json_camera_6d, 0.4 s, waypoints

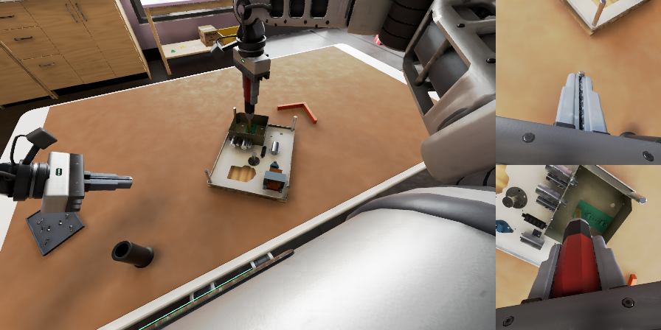R 8 -208 524, 0 59 80, -50 -69 51, 31. L -285 40 400, 63 10 77, 50 70 -51, 2. Base. Head -25 54. Camera 1248, 0 -59 -81
{"right": {"position": [0.008, -0.208, 0.524], "rotation": [-0.864, 0.405, -0.299, -0.504, -0.694, 0.514], "gripper": 0.031}, "left": {"position": [-0.285, 0.040, 0.400], "rotation": [0.589, -0.706, -0.393, 0.502, 0.701, -0.507], "gripper": 0.002}, "base": [0.000, 0.000, 0.000], "head": [-0.437, 0.944]}

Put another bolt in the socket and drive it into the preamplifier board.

{"right": {"position": [0.009, -0.202, 0.531], "rotation": [-0.864, 0.403, -0.301, -0.503, -0.692, 0.517], "gripper": 0.000}, "left": {"position": [-0.285, 0.040, 0.400], "rotation": [0.589, -0.706, -0.393, 0.502, 0.701, -0.507], "gripper": 0.000}, "base": [0.000, 0.000, 0.000], "head": [-0.435, 0.944]}
